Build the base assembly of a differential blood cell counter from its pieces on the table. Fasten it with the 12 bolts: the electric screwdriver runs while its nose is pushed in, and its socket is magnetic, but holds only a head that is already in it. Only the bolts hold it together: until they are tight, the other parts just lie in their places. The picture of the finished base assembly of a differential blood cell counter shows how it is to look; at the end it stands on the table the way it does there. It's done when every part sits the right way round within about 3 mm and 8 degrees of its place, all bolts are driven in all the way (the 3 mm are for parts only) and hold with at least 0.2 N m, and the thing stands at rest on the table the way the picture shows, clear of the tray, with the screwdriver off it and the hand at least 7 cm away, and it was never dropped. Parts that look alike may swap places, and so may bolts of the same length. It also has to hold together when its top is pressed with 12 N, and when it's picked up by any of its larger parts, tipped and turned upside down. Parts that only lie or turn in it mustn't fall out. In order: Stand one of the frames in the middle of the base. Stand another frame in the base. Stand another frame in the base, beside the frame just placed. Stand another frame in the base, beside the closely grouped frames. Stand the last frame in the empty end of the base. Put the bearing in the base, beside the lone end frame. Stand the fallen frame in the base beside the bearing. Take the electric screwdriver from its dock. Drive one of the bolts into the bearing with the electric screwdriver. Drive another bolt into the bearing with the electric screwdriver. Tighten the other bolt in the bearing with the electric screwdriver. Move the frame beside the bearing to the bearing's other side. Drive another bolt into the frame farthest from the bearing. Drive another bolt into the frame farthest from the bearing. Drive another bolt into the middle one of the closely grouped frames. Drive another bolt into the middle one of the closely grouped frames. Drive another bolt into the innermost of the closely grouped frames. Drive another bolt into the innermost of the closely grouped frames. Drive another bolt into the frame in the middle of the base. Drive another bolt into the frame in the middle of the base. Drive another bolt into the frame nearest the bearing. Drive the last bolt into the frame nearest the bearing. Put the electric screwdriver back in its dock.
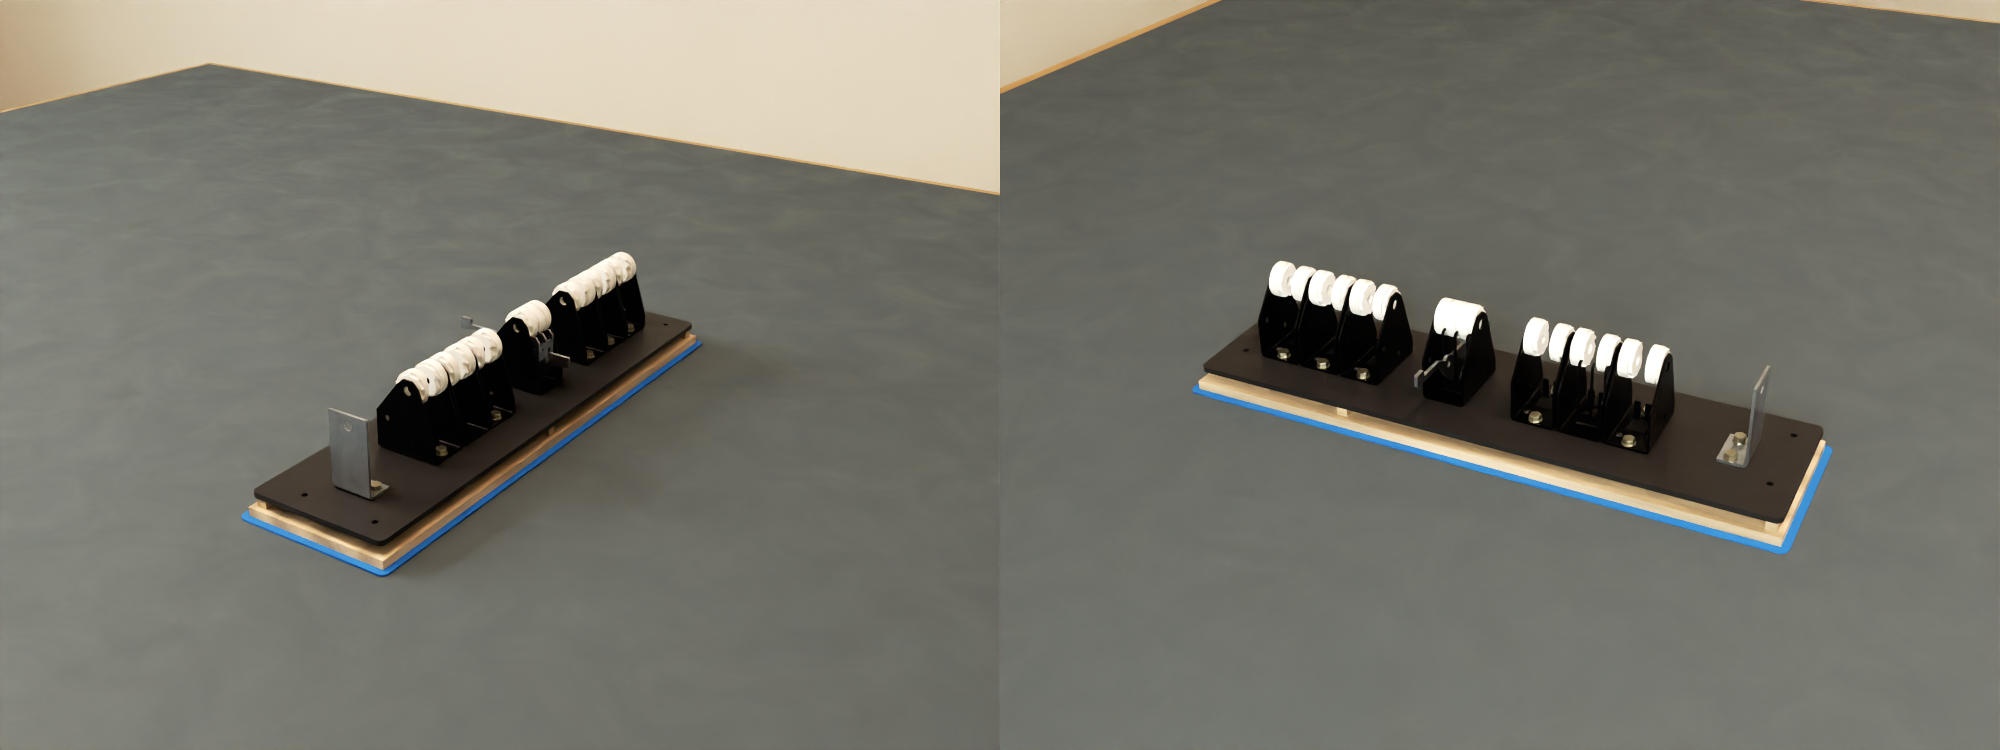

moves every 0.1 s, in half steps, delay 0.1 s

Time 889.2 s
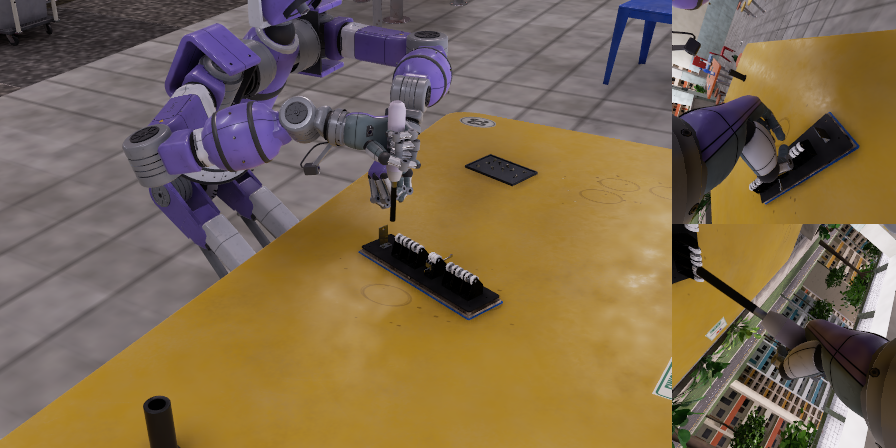C528 R528646581553506416584506554000t535565602i520540564m505540564r490538559e411657616 L528695635530594482575489565001t517465607i519441608m506457575r490460566e549648731

R500520500 L565518576507486509500e541510574
L564518574507488509500
R498504501 L564516574507488509500
L567518577505488509500
